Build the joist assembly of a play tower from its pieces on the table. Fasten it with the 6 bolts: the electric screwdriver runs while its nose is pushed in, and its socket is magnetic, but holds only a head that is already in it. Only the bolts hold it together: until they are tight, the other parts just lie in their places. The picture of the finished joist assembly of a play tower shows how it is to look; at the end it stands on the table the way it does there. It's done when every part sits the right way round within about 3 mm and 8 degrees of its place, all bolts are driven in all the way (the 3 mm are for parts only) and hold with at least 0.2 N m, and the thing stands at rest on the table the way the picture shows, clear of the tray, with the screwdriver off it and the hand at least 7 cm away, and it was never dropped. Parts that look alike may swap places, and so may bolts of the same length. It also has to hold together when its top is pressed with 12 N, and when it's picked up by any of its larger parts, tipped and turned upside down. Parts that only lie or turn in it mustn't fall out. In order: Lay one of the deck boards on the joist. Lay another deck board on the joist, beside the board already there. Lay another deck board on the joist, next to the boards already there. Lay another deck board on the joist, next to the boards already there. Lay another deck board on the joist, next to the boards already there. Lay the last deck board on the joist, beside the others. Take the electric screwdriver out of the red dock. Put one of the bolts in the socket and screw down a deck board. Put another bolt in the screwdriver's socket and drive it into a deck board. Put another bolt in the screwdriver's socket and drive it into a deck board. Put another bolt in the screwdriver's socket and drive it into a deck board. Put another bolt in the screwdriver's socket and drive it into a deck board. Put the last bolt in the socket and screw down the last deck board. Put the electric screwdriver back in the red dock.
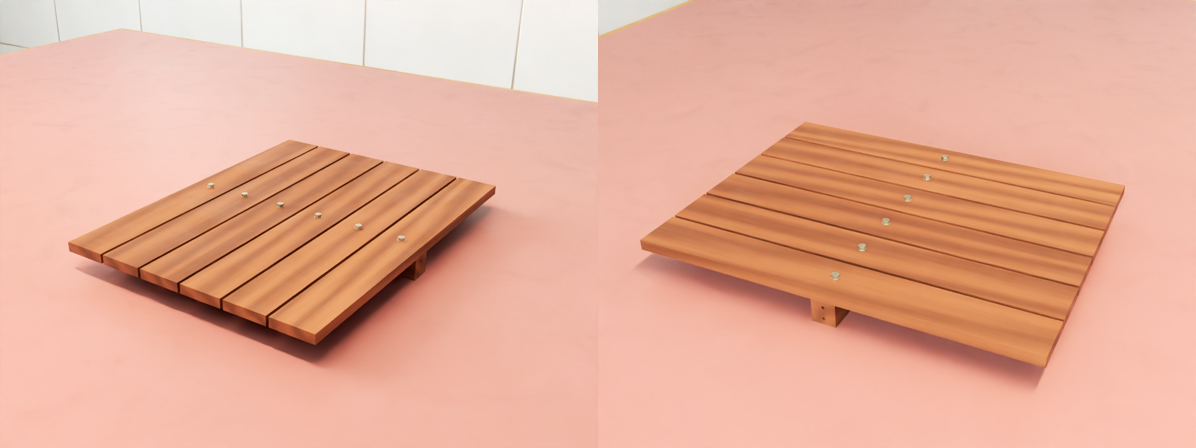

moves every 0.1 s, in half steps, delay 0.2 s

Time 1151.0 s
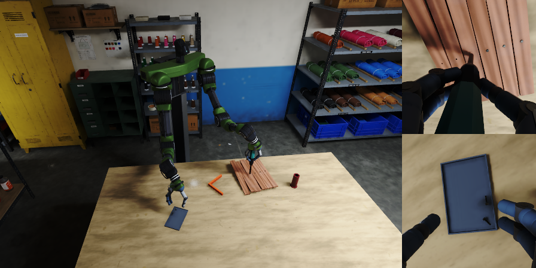C535 R462789480495590457408512537069t500456644i512543645m488543645e438767593 L587767556495600500599505486018t500517644i512482646m488483646e541735635

hold
hold
hold
hold
hold
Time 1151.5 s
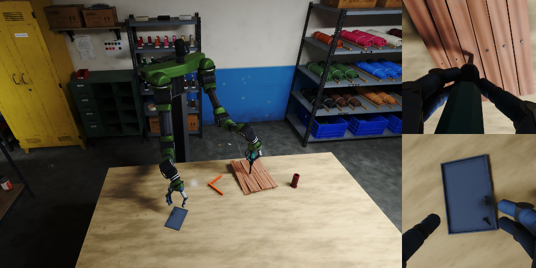C535 R462789480495590457408512537069t500456644i512543645m488543645e438767593 L587767556495600500599505486018t500517644i512482646m488482646e541735635

hold
hold
hold
hold
L500516504
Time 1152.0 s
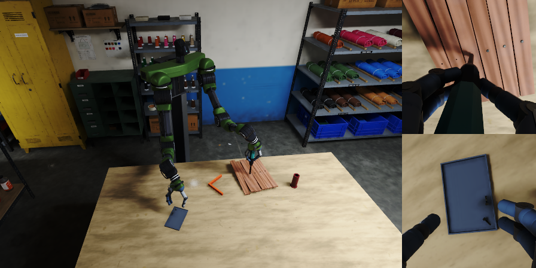C535 R462789480495590457408512537069t500456644i512543645m488543645e438767593 L587767556495600500599505486018t500517644i512482646m488482646e541735635

L500518504
hold
L500518504
hold
L500518504
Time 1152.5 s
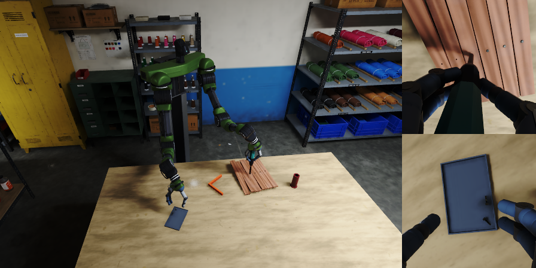C535 R462789480495590457408512537069t500456644i512543645m488543645e438767593 L587767556495600500599505486018t500517644i512482646m488482646e541735635

L498520505
hold
hold
L500518504
hold
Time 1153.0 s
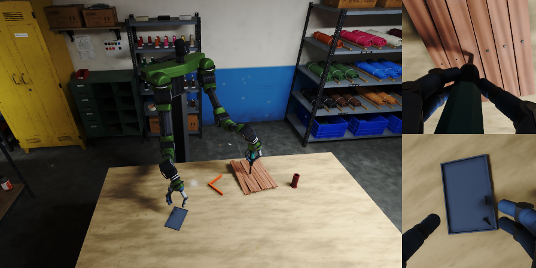C535 R462789480495590457408512537069t500456644i512543645m488543645e438767593 L587768556495600500599505486018t500517644i512482646m488482646e541735635

L500518504
L498520505
hold
hold
hold
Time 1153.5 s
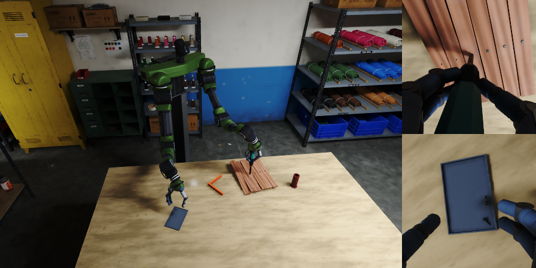C535 R462789480495590457408512537069t500456644i512543645m488543645e438767593 L587768556495600500599505486018t500517644i512482646m488482646e541735635

hold
hold
hold
L500520504
Lm500519493
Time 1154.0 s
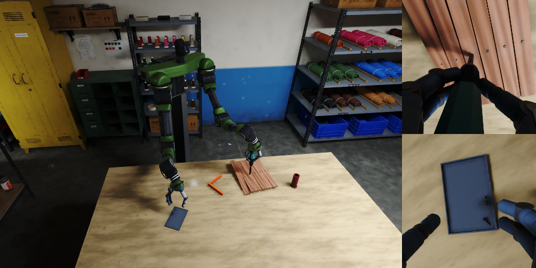C535 R462789480495590457408512537069t500456644i512543645m488543645e438767593 L587768556495600500599505486018t500517644i512482646m488482646e541735635

hold
hold
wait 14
L501520506500500504500
L509520509498500510500
L521522512496500520500
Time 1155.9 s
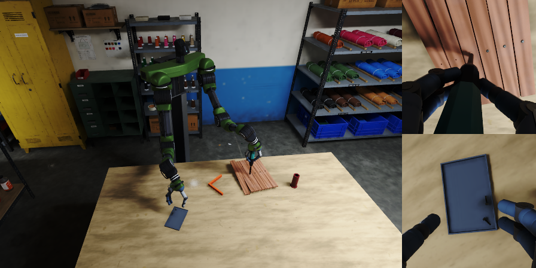C535 R462789480495590457408512537069t500456644i512543645m488543645e438767593 L588768556495600500599505486018t500517644i512482646m488482646e541735635

L536522514494500529500
L545524516491500537500
L551526518491500542500
L549524519490498540500
L541518516491498533500
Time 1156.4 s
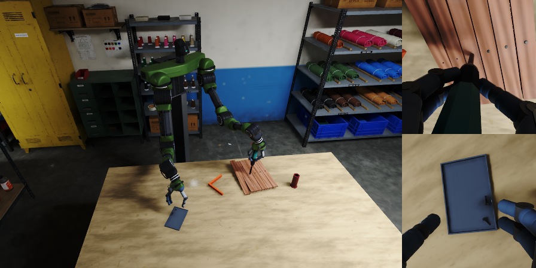C535 R462789480495590457408512537069t500456644i512543645m488543645e438767593 L592768557481598496597519486018t500517643i512482646m488482646e548732636

L531506514493500523500
L520486508497500512500
L511466504
L504454498
L501446497
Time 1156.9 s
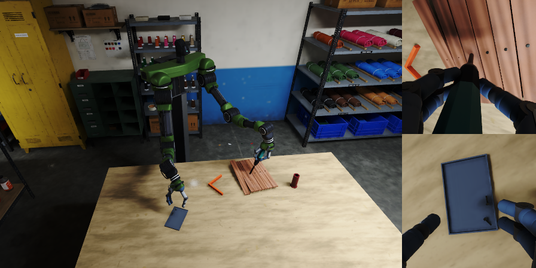C535 R462789480495590457408512537069t500456644i512543645m488543645e438767593 L601769559459591491591539485018t500517643i512482646m488482646e559726638

L497464499
L498482501
hold
hold
Lm500520492
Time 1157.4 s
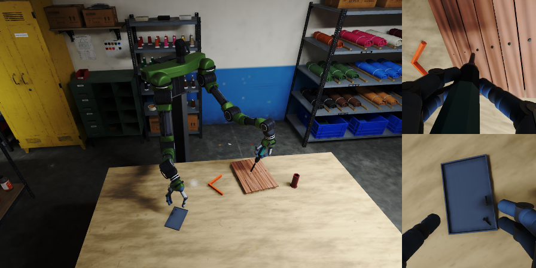C535 R462789480495590457408512537069t500456644i512543645m488543645e438767593 L601762558459591491591540485018t500517644i512482646m488482646e559722636

hold
hold
hold
hold
hold
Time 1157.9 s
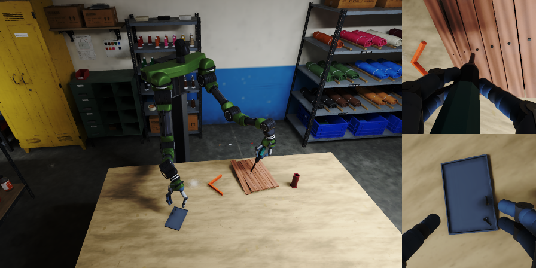C535 R462789480495590457408512537069t500456644i512543645m488543645e438767593 L601762558459591491591540485018t500517644i512482646m488482646e560722636

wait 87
Lm500521491
hold
hold
hold
hold
hold
hold
hold
hold
hold
hold
hold
hold
hold
hold
hold
hold
hold
hold
hold
hold
hold
hold
hold
hold
Lt500478490
hold
hold
hold
Lt500477490
hold
hold
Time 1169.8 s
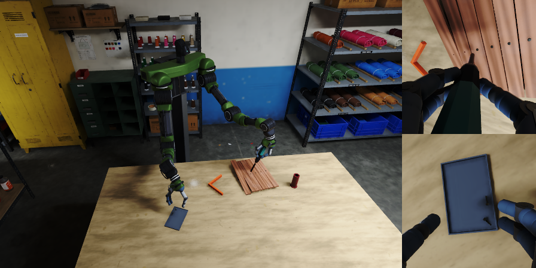C535 R462789480495590457408512537069t500456644i512543645m488543645e438767593 L601762558459591491591540485018t500517644i512482646m488482646e560722636

Lm500520492
Lt500477489
hold
hold
hold
hold
hold
hold
hold
hold
hold
hold
hold
hold
hold
hold
hold
hold
hold
hold
hold
hold
Lt500476489
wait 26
R499500503
R504516505 Lm500519492
R509536505
R514552507
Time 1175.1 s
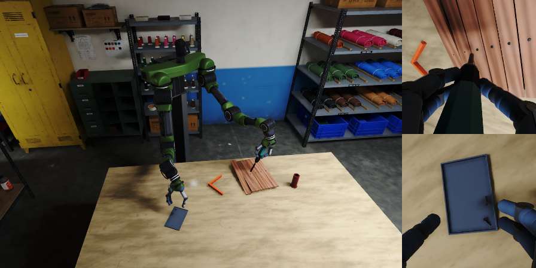C535 R462789480495590457408512537069t500456644i512543645m488543645e438767593 L601762558459591491591540485018t500517644i512482646m488482646e560722636

R513558505 Li500520492
R509550505
R505536502
R505522502 Lt500476488
R507512501
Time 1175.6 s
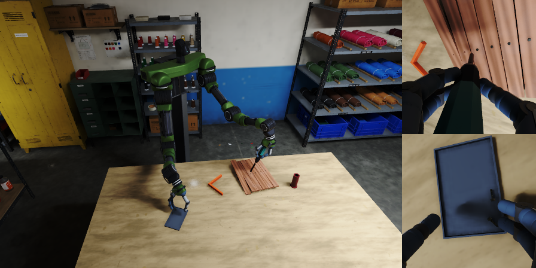C535 R464800481495590457408512537069t500456644i512543645m488543645e438768595 L601762558459591491591540485018t500517644i512482646m488482646e560722636

R510506497
R512502497
R513500496
R513500496
R513498496
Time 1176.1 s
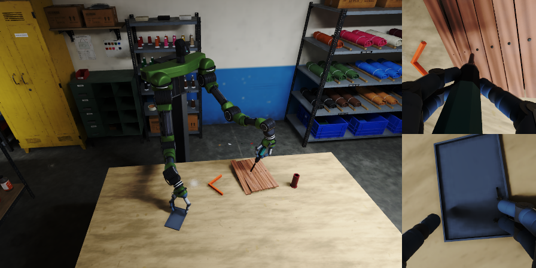C535 R466803480495590457408512537070t500456644i512543645m488543645e439768595 L601762558459591491591540485018t500517644i512482646m488482646e560722636

R512494497
R508488498
R501476502
R489456510
R479436517
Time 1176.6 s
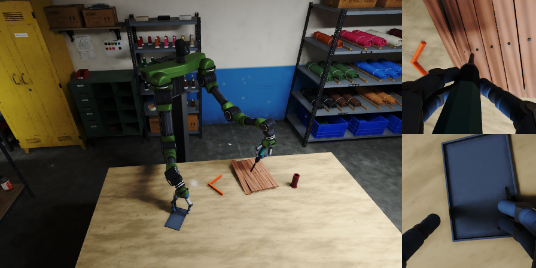C535 R468801479495590457408512537069t500456644i512543645m488543645e440767594 L601762558459591491591540485018t500517644i512482646m488482646e560722636

R476430518
R478436515
R486458509
hold
hold
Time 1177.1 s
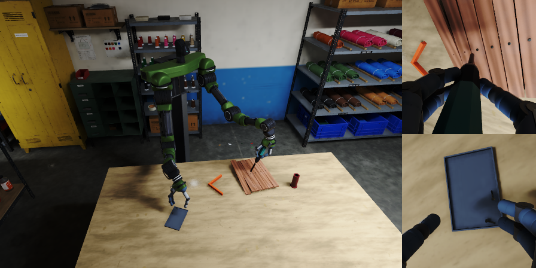C535 R464789481495590456408513537069t500456644i512543645m488543645e439767594 L601762558459591491591540485018t500517644i512482646m488482646e560722636

hold
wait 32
Lm500519493
hold
hold
hold
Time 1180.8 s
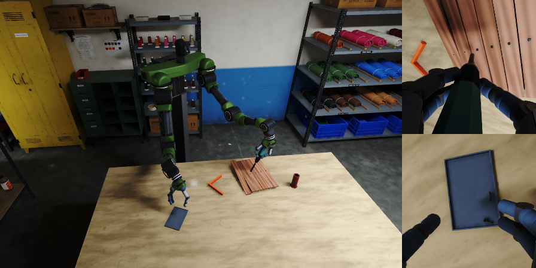C535 R464789481495590457408512537069t500456644i512543645m488543645e439767594 L601762558459591491591540485018t500517644i512482646m488482646e560722636

hold
hold
hold
hold
hold
hold
hold
Lm500520492
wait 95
R503504505
R512522507
R521540512
R529554515
R525554515
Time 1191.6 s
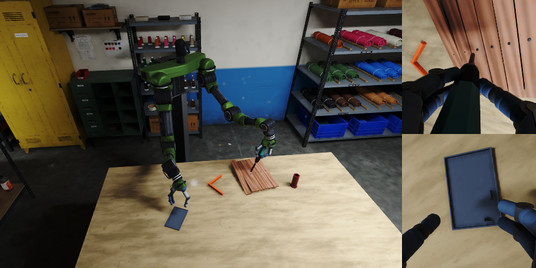C535 R465791482495590457408512537069t500456644i512543645m488543645e439767594 L601762558459591491591540485018t500517644i512482647m488482646e560722636

R516546510
R507530505
R502516499
R499508494
R499504489
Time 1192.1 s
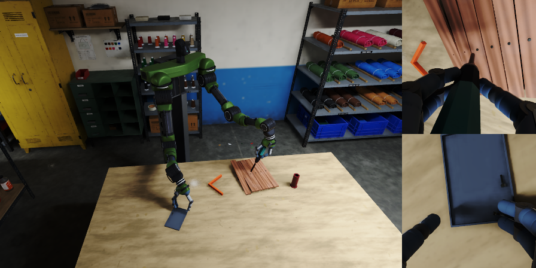C535 R469801484495590457408512537069t500456644i512543645m488543645e440769598 L601762558459591491591540485018t500517644i512482647m488482646e560722636

R499504489
R501504488
R501502488
R501500488
R501500488
